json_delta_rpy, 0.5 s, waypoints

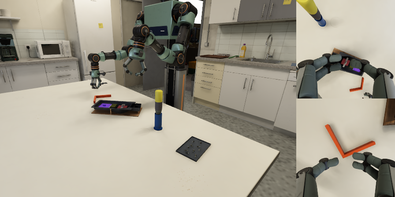R 571 -202 849, 0 1 -100, 75 67 1, 29, tips 0 -24 130, 12 23 130, -12 22 131. L 542 274 1027, 25 1 -97, 89 -41 22, 18, tips 0 18 129, 12 -17 130, -12 -17 130. Base. Camera 1042 1013 1221, -59 -73 -35, -78 63 0

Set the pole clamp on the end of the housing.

{"right": {"position": {"x": -58.8, "y": -104.2, "z": -6.3}, "rotation": {"roll": 0.9, "pitch": 1.3, "yaw": -32.4}, "grip": 0.35, "thumb": {"thumb_x": 0.0, "thumb_y": -7.4, "thumb_z": 0.0}, "index": {"index_x": 0.0, "index_y": 6.5, "index_z": 0.0}, "middle": {"middle_x": 0.0, "middle_y": 7.5, "middle_z": 0.0}}, "left": {"position": {"x": -0.1, "y": -0.2, "z": 0.1}, "thumb": {"thumb_x": 0.0, "thumb_y": 0.3, "thumb_z": 0.0}, "index": {"index_x": 0.0, "index_y": -0.1, "index_z": -0.1}, "middle": {"middle_x": 0.0, "middle_y": -0.1, "middle_z": -0.1}}, "base": {"forward": 0.0, "left": 0.1, "turn_left": 0.0}}
